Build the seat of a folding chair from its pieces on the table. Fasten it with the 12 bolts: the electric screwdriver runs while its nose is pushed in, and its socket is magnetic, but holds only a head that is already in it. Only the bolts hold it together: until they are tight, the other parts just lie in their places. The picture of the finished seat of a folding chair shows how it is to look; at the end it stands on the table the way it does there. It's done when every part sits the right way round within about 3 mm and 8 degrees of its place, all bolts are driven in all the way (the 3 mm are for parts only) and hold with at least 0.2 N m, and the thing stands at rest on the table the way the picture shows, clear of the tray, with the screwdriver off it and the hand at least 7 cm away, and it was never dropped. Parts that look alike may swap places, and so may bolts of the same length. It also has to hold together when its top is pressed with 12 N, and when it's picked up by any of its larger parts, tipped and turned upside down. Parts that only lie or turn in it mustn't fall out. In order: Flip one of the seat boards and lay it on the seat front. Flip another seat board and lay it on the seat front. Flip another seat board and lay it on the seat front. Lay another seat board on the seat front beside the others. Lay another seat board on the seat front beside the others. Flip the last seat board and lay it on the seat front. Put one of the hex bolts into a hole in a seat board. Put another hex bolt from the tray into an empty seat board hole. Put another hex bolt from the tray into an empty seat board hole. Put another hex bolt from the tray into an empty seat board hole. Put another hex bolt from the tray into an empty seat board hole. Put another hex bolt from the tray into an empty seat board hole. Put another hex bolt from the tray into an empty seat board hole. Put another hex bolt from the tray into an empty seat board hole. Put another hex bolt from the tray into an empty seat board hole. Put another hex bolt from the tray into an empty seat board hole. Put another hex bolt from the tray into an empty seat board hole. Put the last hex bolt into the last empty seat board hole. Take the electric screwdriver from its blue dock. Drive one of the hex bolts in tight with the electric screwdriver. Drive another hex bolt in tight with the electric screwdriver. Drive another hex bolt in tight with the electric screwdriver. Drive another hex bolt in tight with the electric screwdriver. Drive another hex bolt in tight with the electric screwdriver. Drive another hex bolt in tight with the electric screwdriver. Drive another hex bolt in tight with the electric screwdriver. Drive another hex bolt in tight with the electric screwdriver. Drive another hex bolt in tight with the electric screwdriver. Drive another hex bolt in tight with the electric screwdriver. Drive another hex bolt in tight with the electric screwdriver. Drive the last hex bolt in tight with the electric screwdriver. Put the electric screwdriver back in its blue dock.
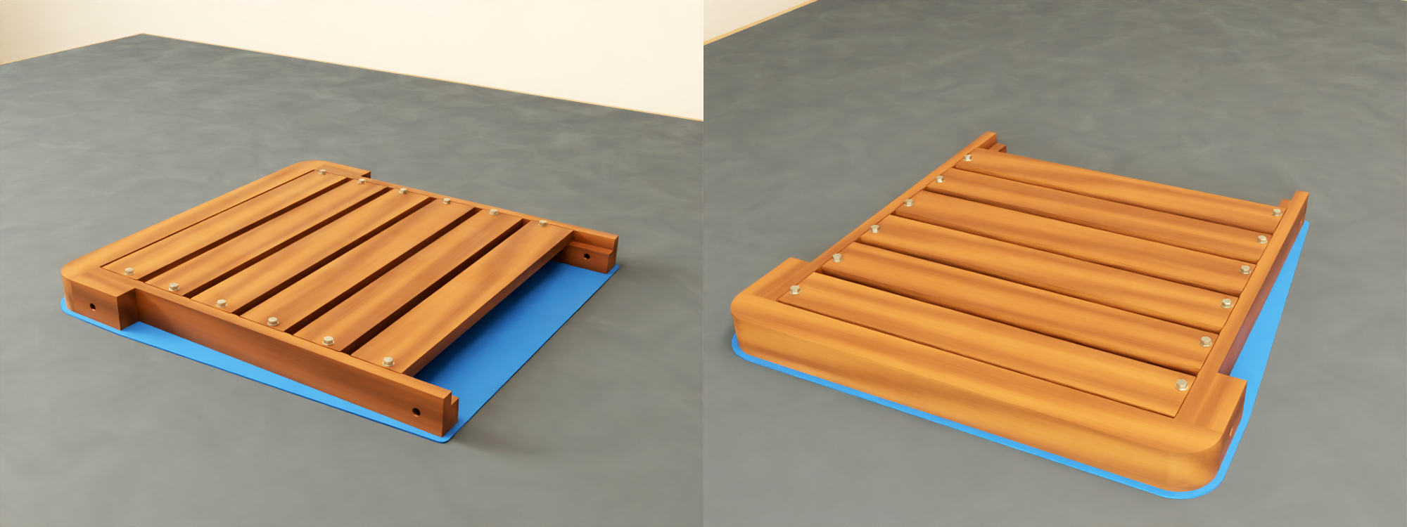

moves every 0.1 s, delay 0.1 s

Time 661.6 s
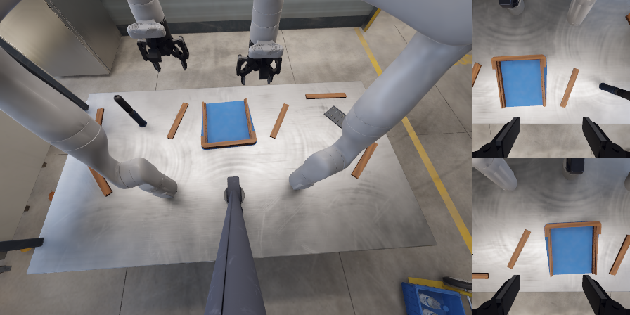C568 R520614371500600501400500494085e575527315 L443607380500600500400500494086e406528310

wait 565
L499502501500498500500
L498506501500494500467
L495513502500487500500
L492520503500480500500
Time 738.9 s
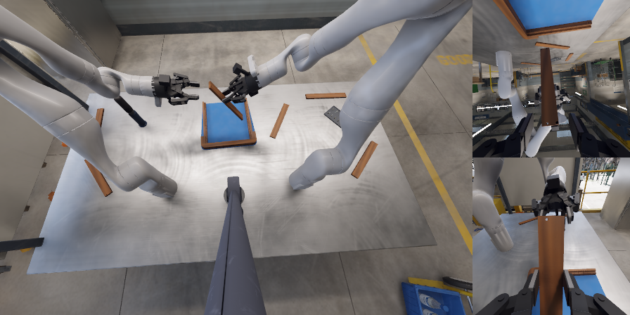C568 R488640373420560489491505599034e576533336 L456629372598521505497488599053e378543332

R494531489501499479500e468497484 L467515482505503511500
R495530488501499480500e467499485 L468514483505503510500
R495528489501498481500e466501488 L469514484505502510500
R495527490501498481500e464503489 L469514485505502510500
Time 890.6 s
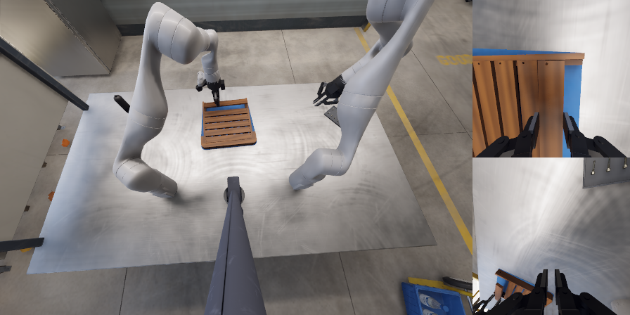C568 R611671395462592497555520419010e589550365 L475686410506599489491511599034e464564354

R553522505503492483500
R552522506503492483500
R548523506503493484500e500512514
R542524505503494486500
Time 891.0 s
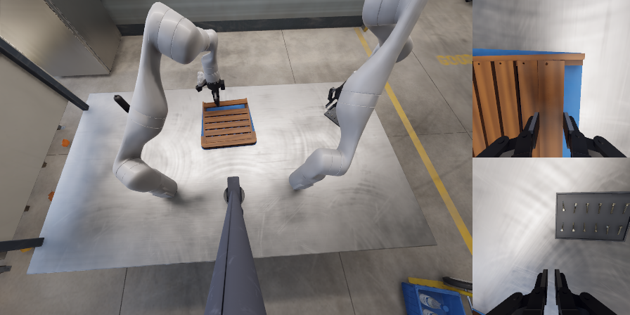C568 R633681397485599498567509426010e591554370 L475686410506599489491512599034e464564354

R532522504502495488500
R519517502502497492500
R507511501501499496500
hold
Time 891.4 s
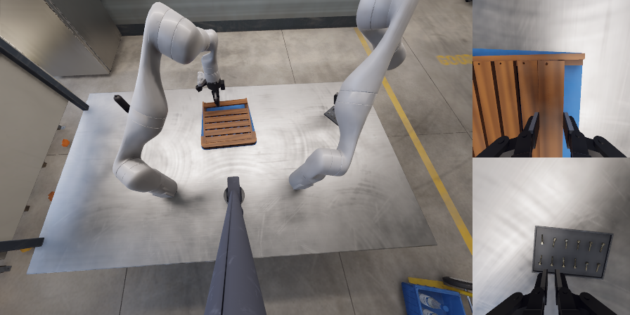C568 R645689398498600500572501430010e592558374 L475686410506599489491512599034e464564354

R499501501
hold
hold
hold
hold
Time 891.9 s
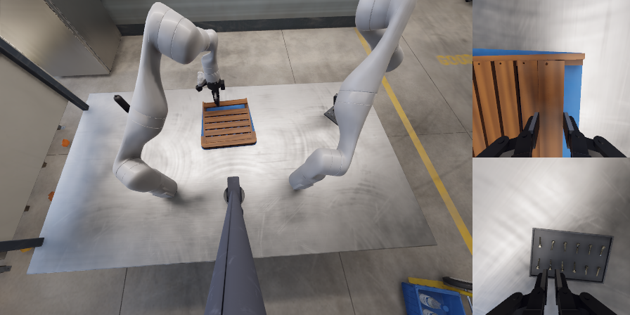C568 R645690399499600500572500430010e592558374 L475686410506599489491512599034e464564354

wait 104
R500502500 L500502500
R501506501500502500500 L500506500
R502511502500504500500 L500509500500499500500
R504514504500505500500 L499511500501499499500
R503514504500505500500 L499509501
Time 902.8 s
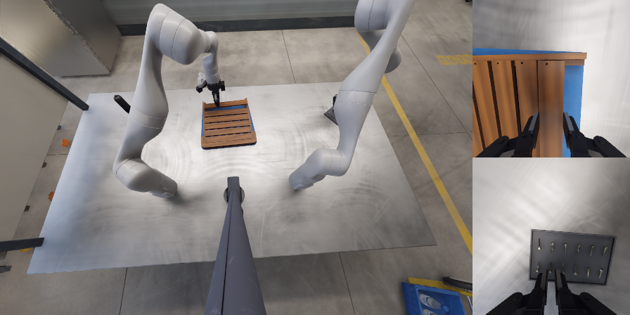C568 R646693399499600500569500428010e593561377 L475689410506599489490512599034e464565355

R502513503 L497505500
R501509501 L498501500500500501500
R501505500500501500500 L499501500500500502500
R500503500 L500502501500500502500
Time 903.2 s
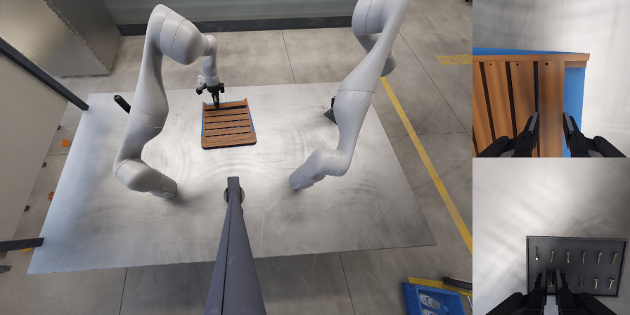C568 R647698400499600500566500425010e594564379 L474691410506599490490511599034e464566355

L500502501500500502500
R500501500501500500495 L500502501500500502500
R500501500501500500495 L500503500500500502500
R500501500500500500495 L500503500
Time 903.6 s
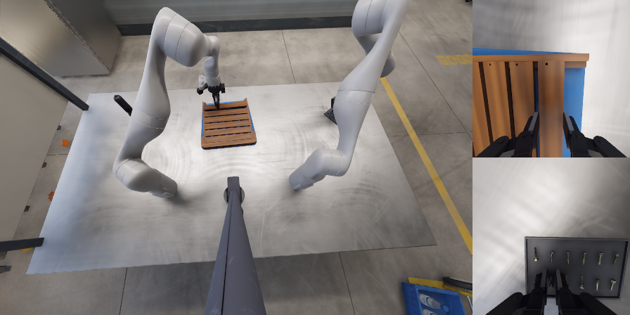C568 R647698400499600500566501425009e595564379 L474692410503599490490511599034e467567355

R499501500500500500494
L501501500
hold
hold
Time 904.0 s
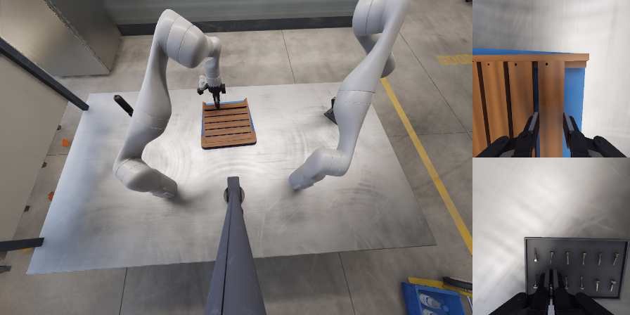C568 R647698400500600501566501424002e594564379 L474693410502599489489511599034e467568355

hold
hold
hold
hold
hold
L500501500
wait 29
L500501499500501500500
hold
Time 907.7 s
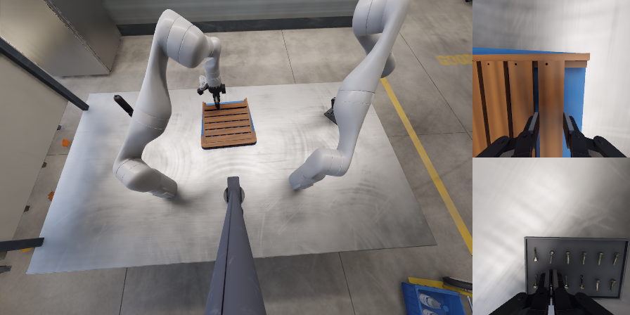C568 R647698400499600501566501424002e594564379 L474693410502599490489511599034e467568355

hold
hold
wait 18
R500498500 L501500500500500500514
R500493501 L501500500500500500508
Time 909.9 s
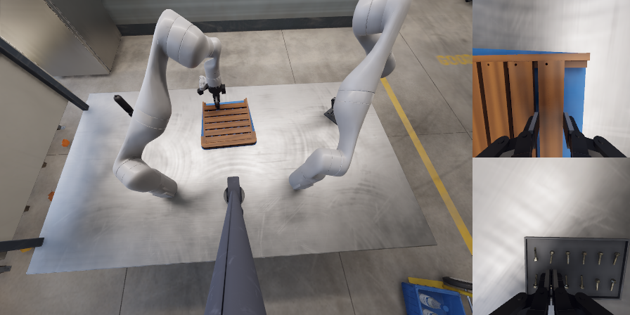C568 R647698400499600500566501424002e594564379 L474693410502599490490510599034e467568355

R500485501500500500500
R500475501 L500500500
R494471500499501502500 L499498500
R484472498499502504500e486486489 L499492500
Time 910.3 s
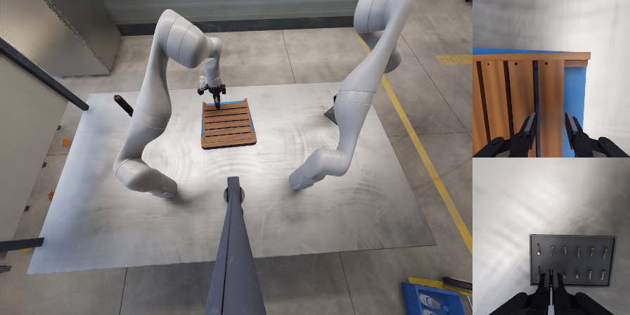C568 R646689400498600501565502424002e592559374 L474693410502599490490511599043e467567355

R471476494498504506500 L501484500500501499500
R460480493498506508500 L504475499500503498500
R452484492497507510500 L508472494501508497470
R448485491497508511500 L515471488503514494500
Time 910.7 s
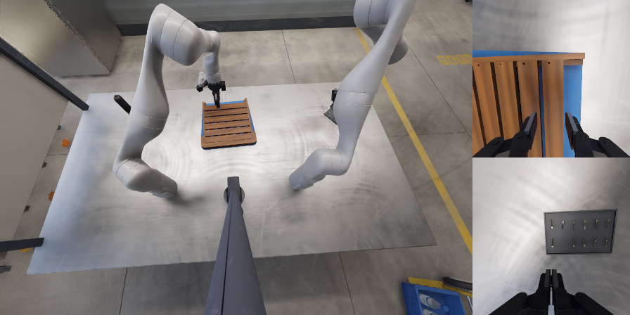C568 R630680398487599498558506419002e585553369 L476684409504599490496510599026e464562351

R448485491497508511500 L522474482504520492500
R449486491497508512500 L525475480505523491500
R449486491497508512500e489491488 L526475478505525490500
R449485493497508511500 L526476478505525489500
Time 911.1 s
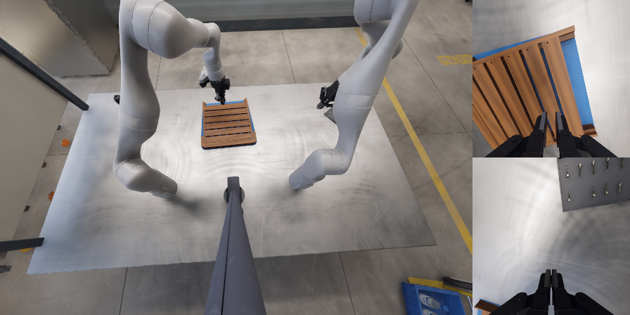C568 R608674394471596497547511412002e580547363 L486673400515599494529502596013e457551342

R449485493497508511500 L525476480506525489500
R449485492497508511500 L526477479508525490500
R450485492497507511500 L527476479509525490500
R450485494496507511500 L526476479509524490500
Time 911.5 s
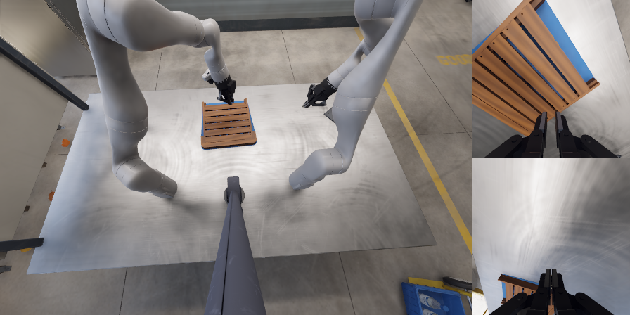C568 R586667391457590497534514407002e575543356 L497663391528596497561485577013e449542334

R451484493495507511500e490495491 L526477479510523490500
R449484491494506511500 L527477479511523491500
R448485490494506511500 L527478479512523491500
R447485490494507511500 L526477479513523491500
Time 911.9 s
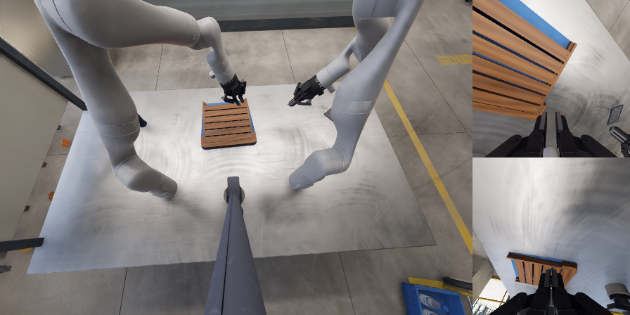C568 R565661387443582495523510403002e571540351 L508653382540592500580465548013e441536327

R447485491494507511500 L525477478514522492500
R449484493495507511500 L525476480514522492500
R451484494495506511500 L522480483511519493500
R452485494495506511500 L514486488508513494500
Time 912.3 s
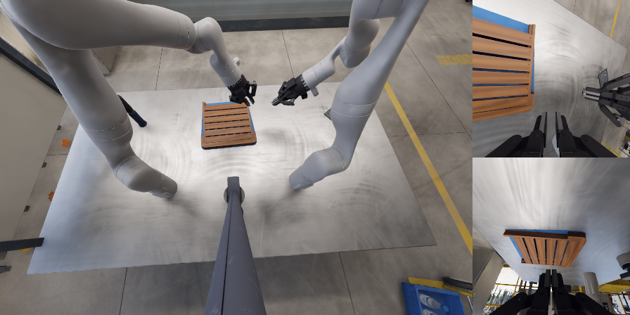C568 R543654384430571495512505401002e567538346 L518644374551586503585450513013e435533321

R458487494495506509500e491498493 L508491492504507496500
R470491496497504506500
R484495499499502504500
R493498500 L500500500500500500500
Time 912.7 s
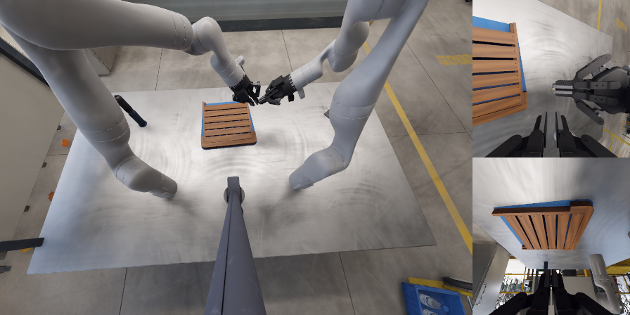C568 R530650382424565496506500400002e565537343 L520642372554584503584446505013e434532320

hold
hold
hold
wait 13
L501502505
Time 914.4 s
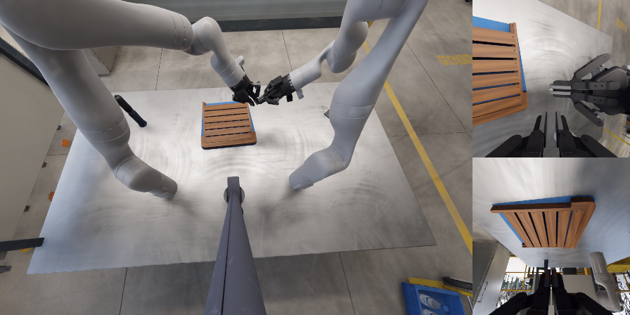C568 R529650382423564496506500400002e565537343 L520642372554584503584446505013e434532320

L502505512e507504508
L502508517
L504509517
L504509513
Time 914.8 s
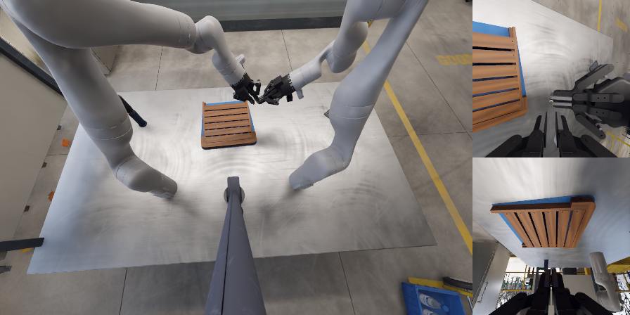C568 R529650382423564496506500400002e565537343 L521644378553584503584446505013e437534324

L504507506
L503504501
hold
hold
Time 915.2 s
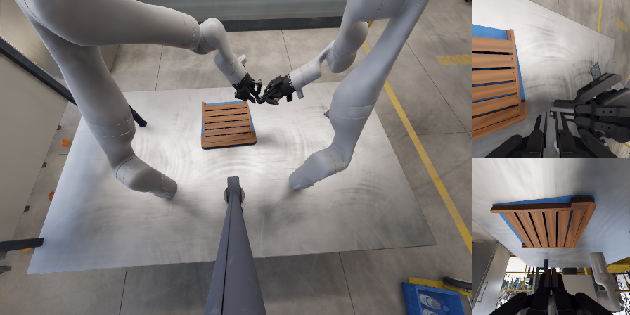C568 R529650382423564496506500400002e565537343 L523646379554584503584446505013e438536327

hold
L500499500500500500497
hold
hold
hold
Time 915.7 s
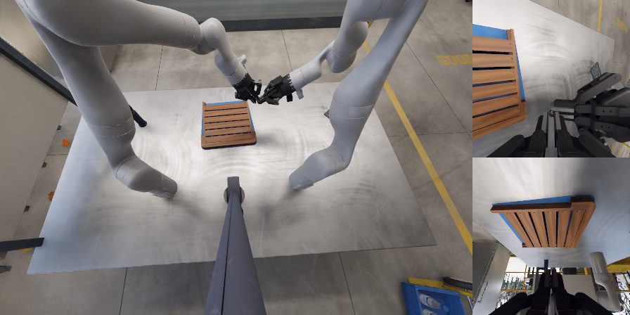C568 R529650382423564496506500400002e565537343 L523646379554584503584446505009e438536327

L500500500500500500491
hold
L500501500
hold
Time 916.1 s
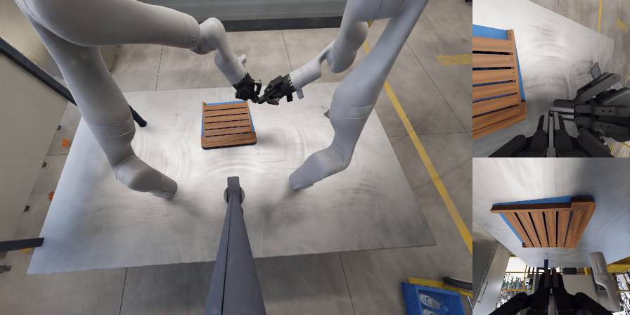C568 R529650382423564496506500400002e565537344 L523646379554584503584446505005e438536326

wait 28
R500500500500500500514
R500500500500500500504
hold
hold
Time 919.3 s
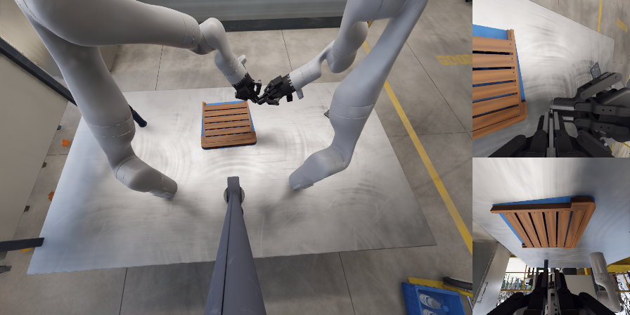C568 R529650382423564496506500400020e565537343 L522647379553584503584447505005e438536327

hold
hold
R503499500
R510497500
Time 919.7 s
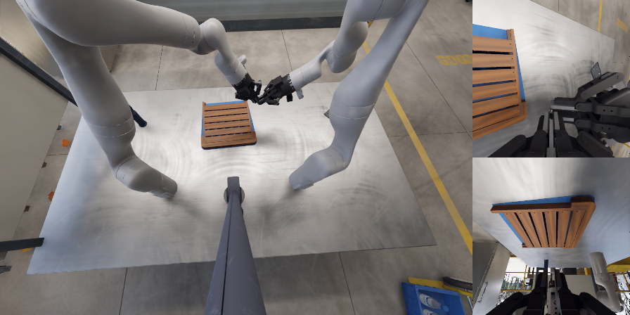C568 R529650382423564496506500400010e565537343 L523646379553584503584446505005e438536327

R521496502501499499500 L500502499500500501500
R534499502502498496500 L500508496500500504500
R543504503504496494500 L499518490499500508500
R548511504505494492500 L498531483499499514500
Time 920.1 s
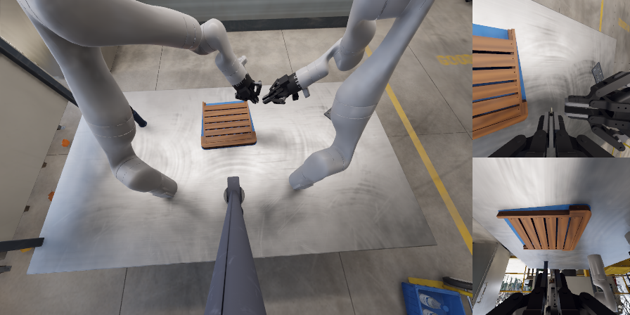C568 R540649383426567496508503400010e569536344 L522649378550586502586450506005e441536326

R550517505505492490500 L498539480499498518500
R549519505506492489500e505507514 L499543477499498520500
R549519506506492489500 L498542476499498521500
R550518506506492489500 L497544474498499521500
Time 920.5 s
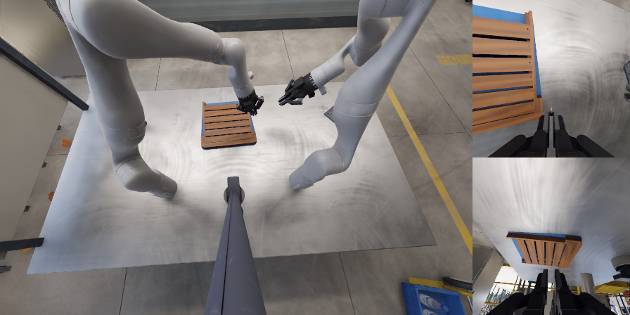C568 R560656384436577495519510402010e572539349 L521665369527596501596473509005e459542324

R551519506506492488500 L497542476499499519500
R550519505507492488500 L497538482500499515500
R549520504506492489500 L499530488500499510500
R550519505506492489500 L499520495
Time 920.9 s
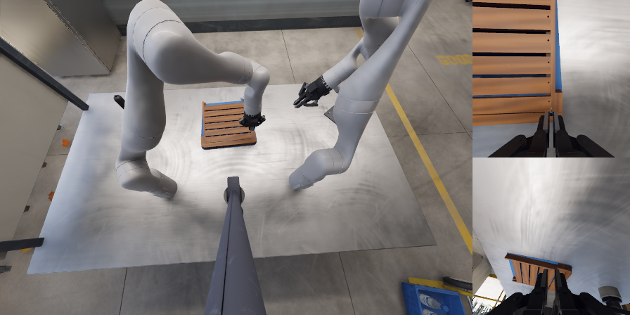C568 R582664387450587496532514406010e577541354 L521681361503600500599497510005e476551321

R549519505505492489500e507509514 L500511498
R549518505504492489500 L501504500500500500500
R550518505503491488500
R552518504503491488500
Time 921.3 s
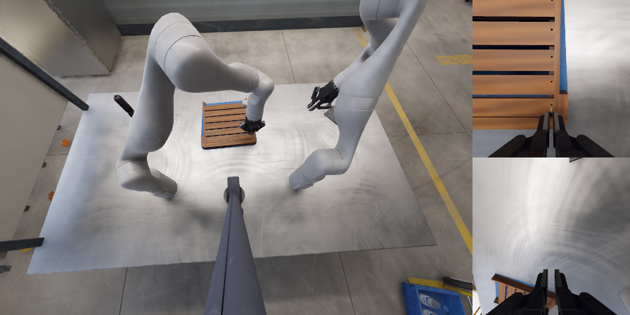C568 R603672389464593497546514412010e581546360 L520686360500600499599500511005e478553322

R551519504503491488500
R552518503503491488500
R550518504503490488500
R550518505503490488500e511513514
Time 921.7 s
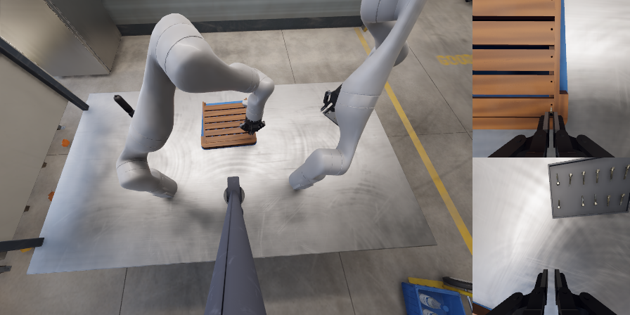C568 R625679390481598497560509420010e588550366 L520686360500600500599500511005e478553322

R547518505503491489500
R542518504503493490500
R533517504502494492500
R519513503501496495500
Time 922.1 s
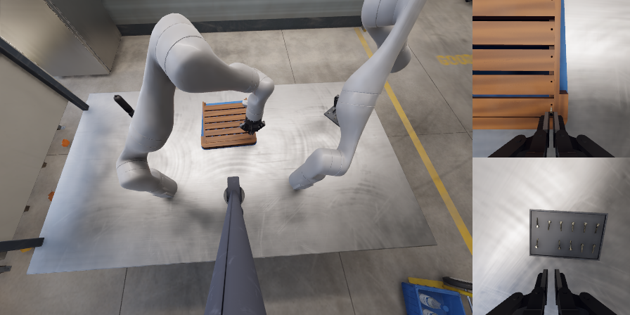C568 R644687392496600499570502429010e593556371 L520686360500600500599500511005e477553322

R508508502
hold
hold
hold
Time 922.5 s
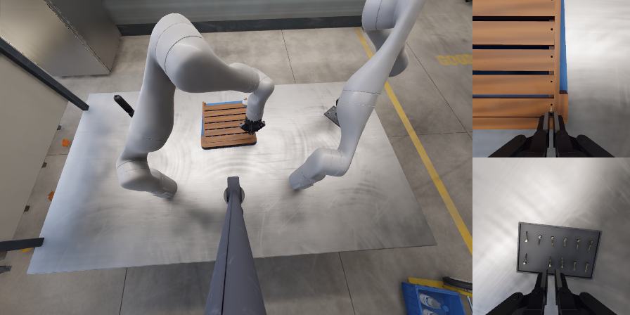C568 R648690393499600500572501430010e595557372 L521686360500600500599500511005e477553322

hold
R500500500
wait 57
R501502502 L500501501
R503505504500501500500 L501504501
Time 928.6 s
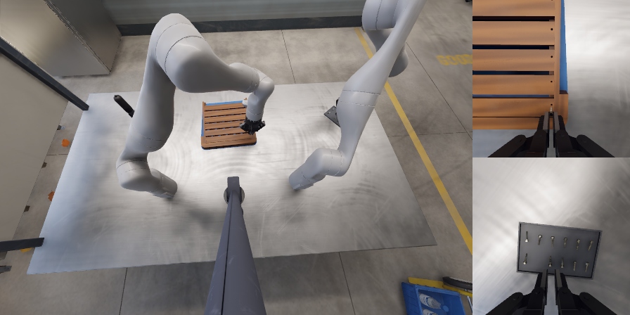C568 R648690393499600500572501430010e595557372 L520686360500600500599500511005e478553322

R505510505 L501506501
R507514507501502500500 L500506500
R506515507 L500505500
R504512504500501501500 L500505500
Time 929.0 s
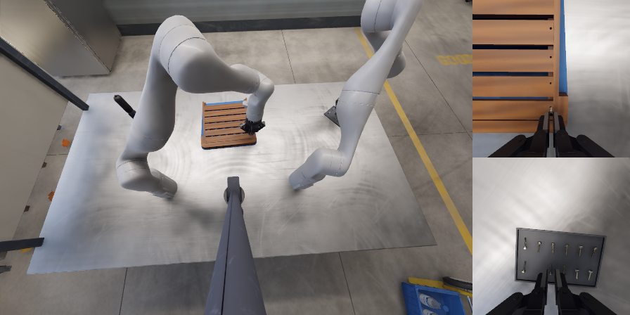C568 R650695395499600500570501429010e598561376 L521688360500600500599500511005e479554322

R501509502
R501506500
hold
R500502500500500499490
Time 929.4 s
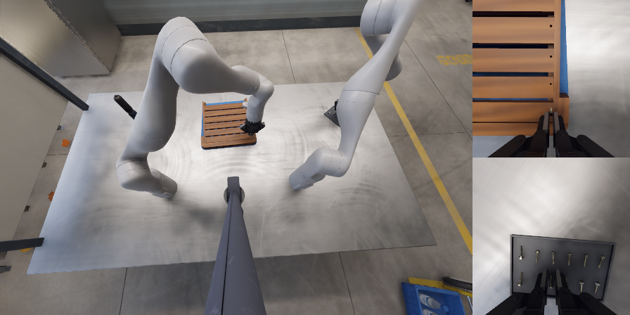C568 R651698396498600500570501428010e599563377 L521689360500600499599500511005e479555323

hold
R500502500500500500500
hold
hold
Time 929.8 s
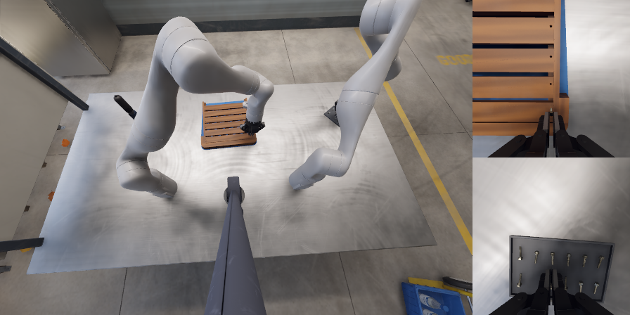C568 R651698396499600500570501428002e599563377 L521689360500600500599500511005e479555323

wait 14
R499501500
R499497500 L500501500
R498490500 L500503500
R498479500 L500504499
R497471500500501501500e487486490 L500504499500500500514
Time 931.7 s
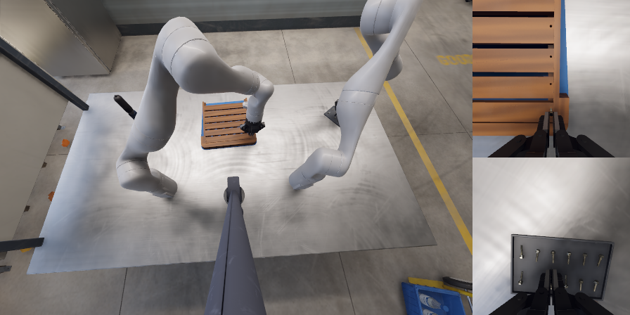C568 R650697396498600500570501428002e598562376 L521689360500600500599500511005e479555323

R488470499499502503500 L500502500500500500506
R477474498499504505500
R464479496498506507500 L500500500
R454483494497507509500
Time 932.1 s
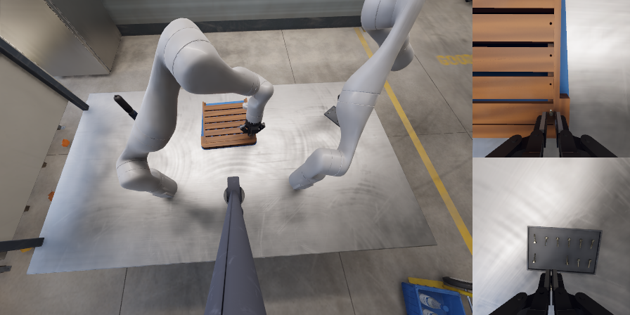C568 R645685396495600500567504426002e593556371 L521690360500600499599500511012e480555323

R448484494497508510500 L500496500
R447484493497509511500 L499489501
R448484494497509512500e485490489 L500476504500501496500
R448485494497508512500 L500464506500501492500
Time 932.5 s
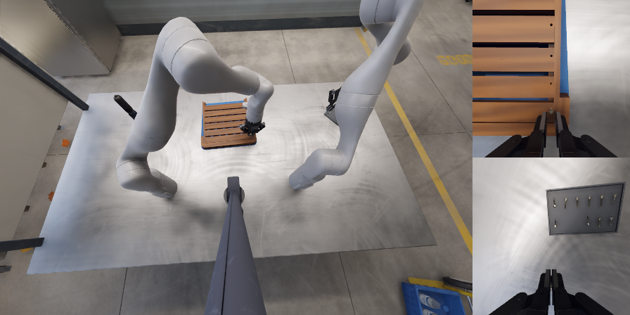C568 R622676393479598498555510417002e584548364 L521687360501600500599499511012e476552322

R447485494497508511500 L499455510501501487500
R447485495497509511500 L499450513501501482500
R447486494496509511500 L497447516501501480500
R448486495496508511500 L497446516501502480500
